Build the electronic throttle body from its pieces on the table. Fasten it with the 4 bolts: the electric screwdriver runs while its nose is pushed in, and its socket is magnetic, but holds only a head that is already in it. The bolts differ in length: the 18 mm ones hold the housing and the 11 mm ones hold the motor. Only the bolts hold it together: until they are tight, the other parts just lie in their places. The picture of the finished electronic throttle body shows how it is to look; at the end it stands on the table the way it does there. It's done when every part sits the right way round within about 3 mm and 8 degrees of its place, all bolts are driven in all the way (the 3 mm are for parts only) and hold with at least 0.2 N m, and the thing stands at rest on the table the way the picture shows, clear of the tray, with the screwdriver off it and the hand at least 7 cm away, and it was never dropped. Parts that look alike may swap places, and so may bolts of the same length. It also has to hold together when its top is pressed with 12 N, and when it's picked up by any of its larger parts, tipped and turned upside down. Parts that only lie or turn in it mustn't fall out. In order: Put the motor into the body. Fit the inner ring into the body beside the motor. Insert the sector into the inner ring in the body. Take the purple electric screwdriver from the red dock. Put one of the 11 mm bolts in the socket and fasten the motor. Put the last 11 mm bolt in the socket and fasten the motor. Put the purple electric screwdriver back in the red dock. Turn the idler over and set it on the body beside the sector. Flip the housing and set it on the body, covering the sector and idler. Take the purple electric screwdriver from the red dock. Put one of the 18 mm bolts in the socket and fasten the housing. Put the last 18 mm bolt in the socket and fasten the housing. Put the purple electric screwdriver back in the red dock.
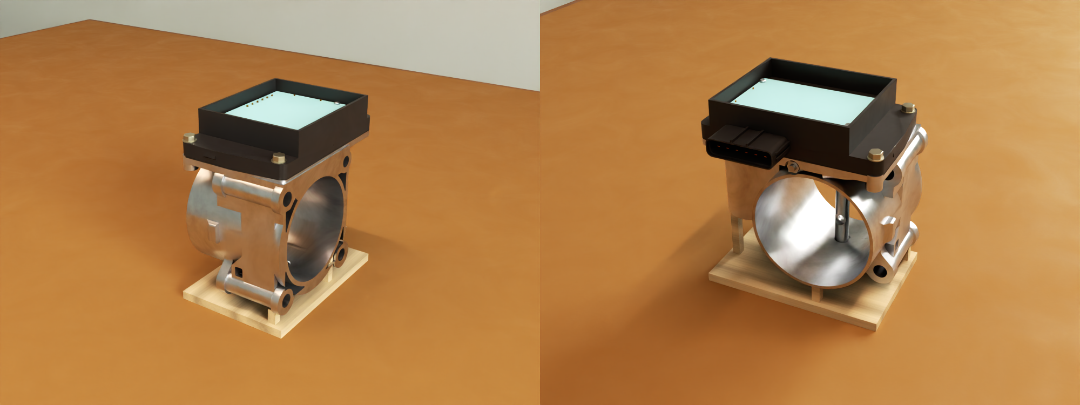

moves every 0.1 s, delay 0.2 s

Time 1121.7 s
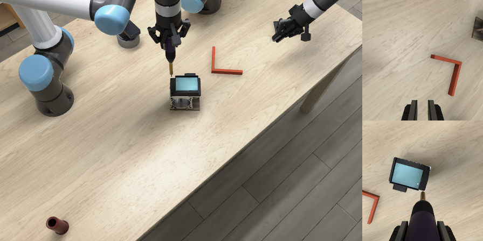C562 R490711434500600501404500470035 L593750476448585494417448482013

L527511540510480488500
L526515540509480488500
L526518540509480487500
L525519540508480487500
L525519539507479487500
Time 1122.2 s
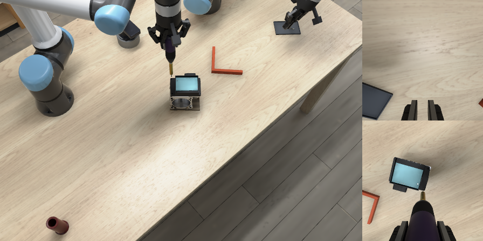C562 R490711434500600501404500470035 L609757501471596496425475439013

L524522537505478486500
L522523533504480487500
L518522526503484489500
L512518518502488492500
L507513510502493495500
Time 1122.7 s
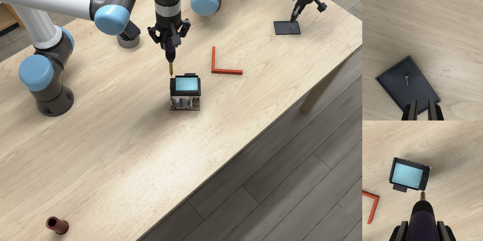C562 R490711434500600501404500470035 L622769521494600499452496413013

L503508503
L501504500
hold
hold
hold
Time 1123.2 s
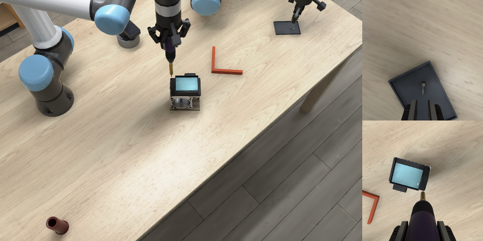C562 R490711434500600501404500470035 L624774525500600500459500409013

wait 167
R500500499
R500501498
R499503497
R499503498
R500503498
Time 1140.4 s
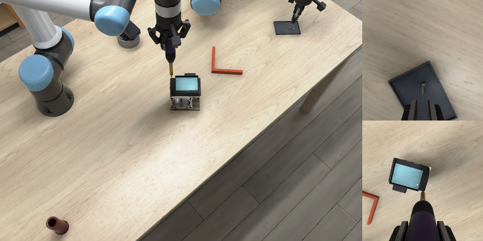C562 R490712434500600501404500470035 L624774525500600501459500409013

R500503498
R499503499
R499503500
R500504500
R500503499
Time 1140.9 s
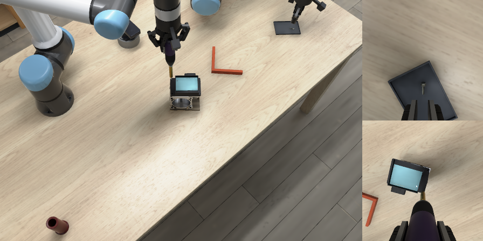C562 R490714433501600501404501470035 L624774525500600500459500409013

R500502499
R500502500
R500502500499500501500
R500499500500500500500
R499499500500500500500
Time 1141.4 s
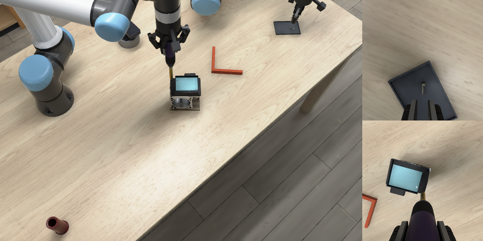C562 R490716433500600501404500470035 L624774525500600500459500409013

R500499500
hold
hold
hold
hold
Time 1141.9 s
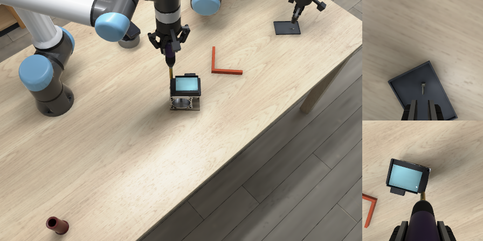C562 R490716433500600501404501470035 L624774525500600501459500409013

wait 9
R500501500499500500500
R500502500
R500504499
R500506499
hold
R499504500
hold
